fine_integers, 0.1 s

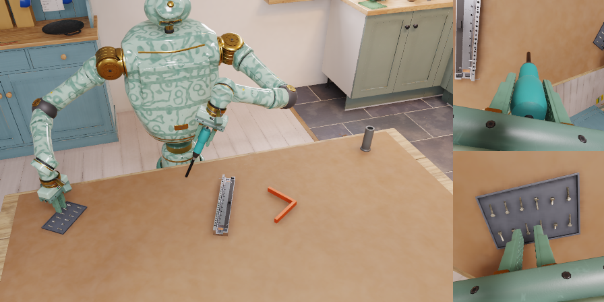R 355 -506 44, 1 0 -100, 83 -56 0, 17. L 385 42 262, 0 -41 -91, -35 -86 39, 37. Base. Camera 1577 -175 1108, -78 20 -60, 26 97 -1
35531,-50625,4374,27708,14743,76,1680,38483,4188,26212,26807,-4792,1005,3709,0,0,0

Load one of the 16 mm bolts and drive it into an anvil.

35479,-50553,4393,27699,14739,76,2680,37935,-1283,25949,26382,-4716,1092,2715,-3,-3,0
